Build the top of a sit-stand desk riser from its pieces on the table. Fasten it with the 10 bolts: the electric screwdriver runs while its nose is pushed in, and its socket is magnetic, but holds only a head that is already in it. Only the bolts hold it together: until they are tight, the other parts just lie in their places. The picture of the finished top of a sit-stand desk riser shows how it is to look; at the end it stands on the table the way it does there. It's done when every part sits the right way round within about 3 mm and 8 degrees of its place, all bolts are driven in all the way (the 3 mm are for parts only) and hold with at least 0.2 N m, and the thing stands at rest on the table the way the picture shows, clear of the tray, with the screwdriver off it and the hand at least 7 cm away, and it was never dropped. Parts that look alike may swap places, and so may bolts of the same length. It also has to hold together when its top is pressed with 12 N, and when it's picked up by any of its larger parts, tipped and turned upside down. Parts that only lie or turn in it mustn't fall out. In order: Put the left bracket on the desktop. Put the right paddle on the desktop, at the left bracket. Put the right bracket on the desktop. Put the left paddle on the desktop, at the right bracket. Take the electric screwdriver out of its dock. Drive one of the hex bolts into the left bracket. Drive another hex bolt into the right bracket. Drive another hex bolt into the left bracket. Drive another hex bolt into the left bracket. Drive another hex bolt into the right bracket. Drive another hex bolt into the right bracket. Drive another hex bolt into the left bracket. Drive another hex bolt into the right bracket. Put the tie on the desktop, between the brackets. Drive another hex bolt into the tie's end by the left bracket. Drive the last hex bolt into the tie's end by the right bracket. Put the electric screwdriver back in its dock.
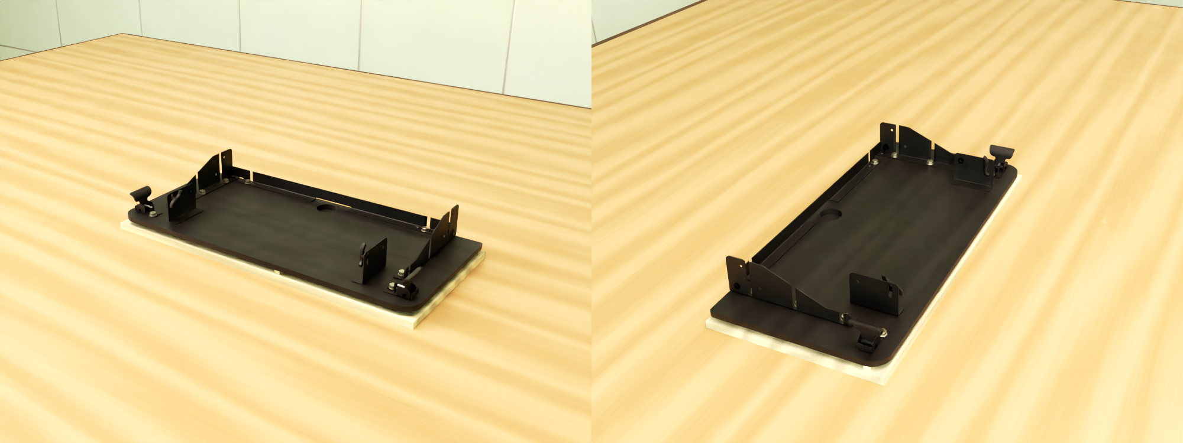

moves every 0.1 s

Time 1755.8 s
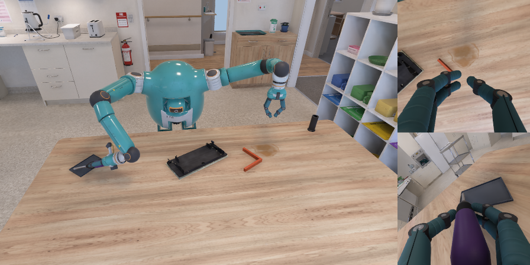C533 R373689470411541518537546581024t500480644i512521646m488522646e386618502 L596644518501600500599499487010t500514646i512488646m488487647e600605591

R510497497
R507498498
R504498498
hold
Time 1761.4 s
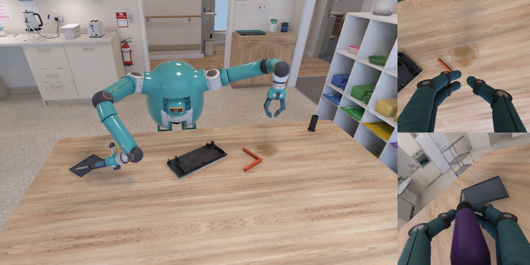C533 R377688469411541518537546581024t500480644i512521646m488522646e388619502 L595644518501600500599499487010t500514646i512488646m488487647e600605591

hold
hold
hold
hold
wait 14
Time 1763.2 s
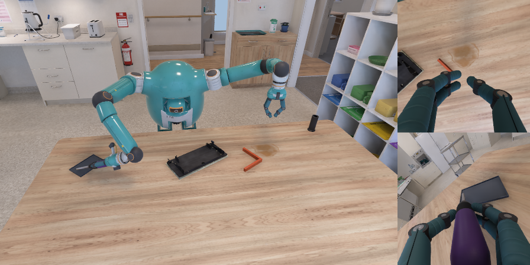C533 R377688469411541518537546581024t500480644i512521646m488522646e388619502 L595644518501600500599499487010t500514646i512488646m488487647e600605591

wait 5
Rm500476490
hold
hold
hold
hold
R500490501
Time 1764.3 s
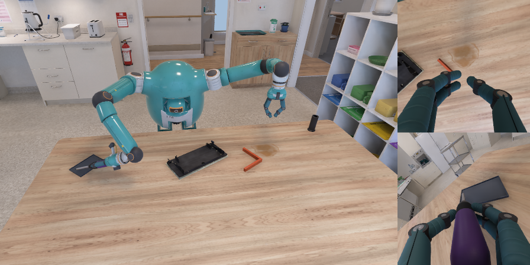C533 R377688469411541518537546581024t500480644i512521646m488522646e388619502 L595644518501600500599499487010t500514646i512488646m488487647e600605591

R501478501e497483503
R511470504499498498500e501473504
R525469508499495496500e507466505 Le500502499
R537472512499493495500
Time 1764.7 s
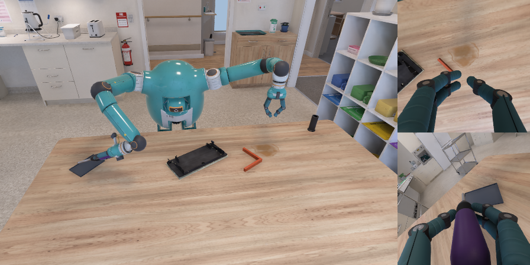C533 R384676471412545513535545582024t500480644i512521646m488522646e389608503 L595645518501600500599499487010t500514646i512488646m488487647e600604591

R543483518501492494500e517474504
R545481517499491493500
R545487519500490493500e517478505
R545489519500489492500e517479506
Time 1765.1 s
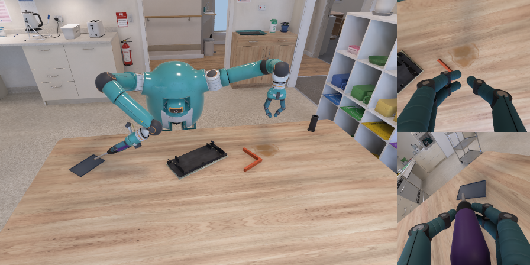C533 R403670479416554500527542587024t500480644i512521646m488522646e395598505 L595645518501600500599499487010t500514646i512488646m488487647e600605590

R545488519501488491500e520475508
R543487520501488490500
R542488520502488490500e513481508
R540489519502487490500
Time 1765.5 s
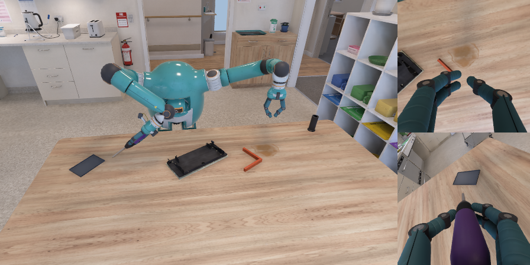C533 R422665487426565486516538591024t500480644i512521646m488522646e403588508 L595644518501600500599499487010t500514646i512488646m488487647e600605590

R540488518503486490500
R538488517504485489500
R536488516504485489500e505488507
R535488515504485489500
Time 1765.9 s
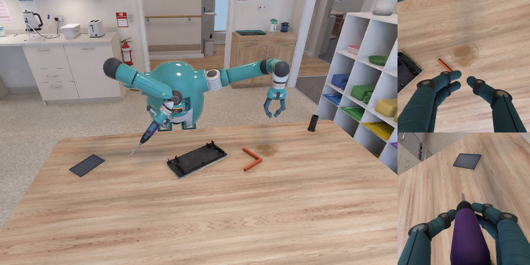C533 R438660494441577474500532595024t500480644i512521646m488522646e405583511 L595644518501600500599499487010t500514646i512488646m488487647e600605590

R536488514505485490500
R535489512506485490500
R534490511507484490500
R533490509507484491500
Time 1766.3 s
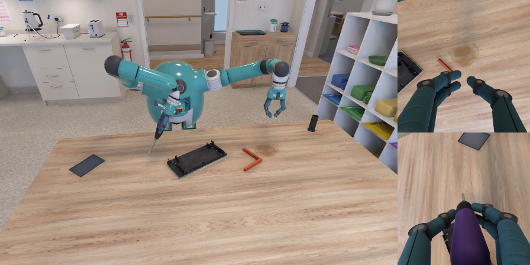C533 R454656499460587470481524595024t500480644i512521646m488522646e407581513 L596644518501600500599499487010t500514646i512488646m488487647e600605590

R533491507508485491500
R535492505508485491500
R535492503508485492500
R536492502509485493500
